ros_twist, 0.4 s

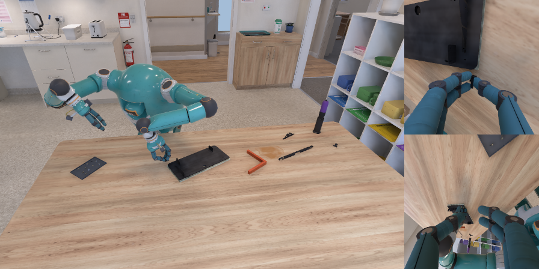R 480 71 1004, -25 48 -84, -71 -68 -18, 24, tips 0 -21 145, 12 20 147, -12 20 147. L 370 325 811, -28 19 -94, 79 -51 -34, 0, tips 0 9 145, 12 -8 147, -12 -8 147. Base. Camera 1184 868 1586, -77 -32 -55, -38 92 0

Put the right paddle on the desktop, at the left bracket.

right_twist: {linear: {x: 0.000, y: 0.000, z: 0.000}, angular: {x: 0.00, y: 0.00, z: 0.00}}
right_gripper: {position: 0.024}
right_thumb: {thumb_x: 0.000, thumb_y: 0.000, thumb_z: 0.000}
right_index: {index_x: 0.000, index_y: 0.000, index_z: 0.000}
right_middle: {middle_x: 0.000, middle_y: 0.000, middle_z: 0.000}
left_twist: {linear: {x: 0.007, y: 0.039, z: -0.001}, angular: {x: -0.03, y: 0.02, z: 0.06}}
left_gripper: {position: 0.000}
left_thumb: {thumb_x: 0.000, thumb_y: 0.000, thumb_z: 0.000}
left_index: {index_x: 0.000, index_y: 0.000, index_z: 0.000}
left_middle: {middle_x: 0.000, middle_y: 0.000, middle_z: 0.000}
cmd_vel: {linear: {x: 0.000, y: 0.000}, angular: {z: 0.000}}
